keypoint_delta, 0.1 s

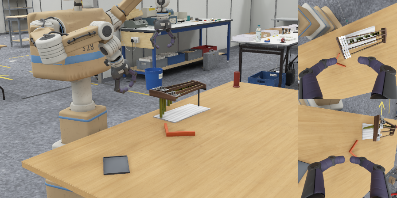R -93 393 1568, 26 84 47, 66 -51 55, 10, tips 0 -14 130, 0 13 131. L 66 279 1930, 0 100 0, 86 0 50, 48, tips 0 33 130, 0 -32 131. Base. Camera 640, -1 27 96, 100 3 0

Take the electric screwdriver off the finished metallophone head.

R484473480471522445481532455t500500500i500500500 L500499500500501500500501500t500501500i500500500 B500500500
